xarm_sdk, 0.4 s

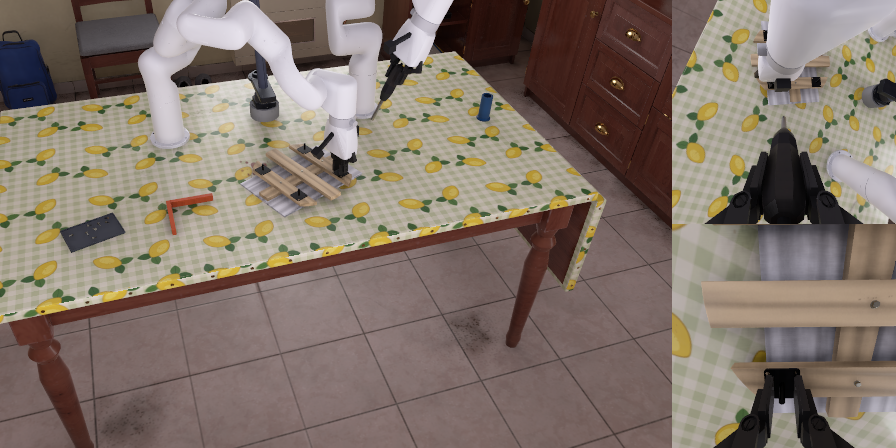R 433 128 821, 0 0 -100, -91 -42 0, 21. L 400 299 1079, -8 -38 -92, -92 -33 22, 31. Camera 1942 -414 1961, -72 25 -65, 31 95 3
right.set_servo_cartesian([432.8, 128.2, 820.9, 179.9, 0.0, -65.3])
right.set_gripper_position(196)
left.set_servo_cartesian([400.5, 299.4, 1078.9, 166.6, -18.9, -65.6])
left.set_gripper_position(295)

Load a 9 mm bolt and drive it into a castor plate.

right.set_servo_cartesian([432.8, 126.2, 838.9, 179.8, -0.1, -64.9])
right.set_gripper_position(191)
left.set_servo_cartesian([400.6, 299.4, 1079.8, 166.7, -19.0, -65.7])
left.set_gripper_position(0)
